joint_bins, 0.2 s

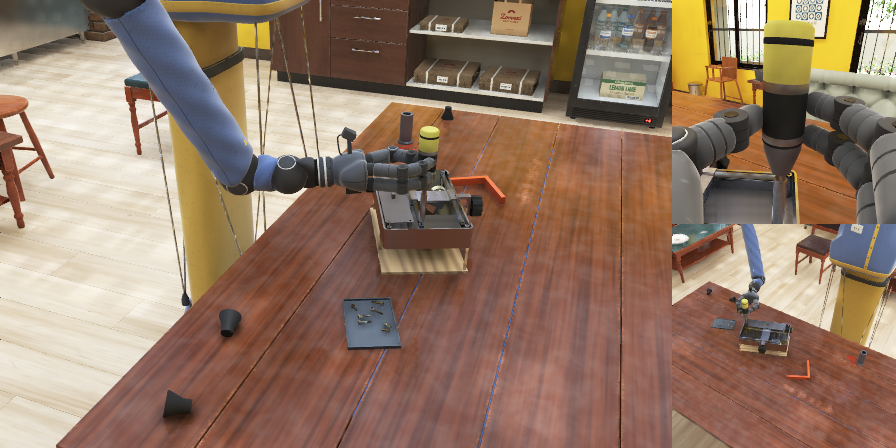R joints 44 75 -117 104 69 9 156, 625 -476 241, 91 40 6, 41 -91 -1, 31, tips 0 -27 176, 15 26 178, -15 26 177. Torso joints 905. Base. Camera 870 -1639 757, -30 82 -48, 94 35 1

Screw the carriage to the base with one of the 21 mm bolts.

129 129 128 129 128 128 128 27 128 128 128 128 128 128 128 128 128 131 128 128 128
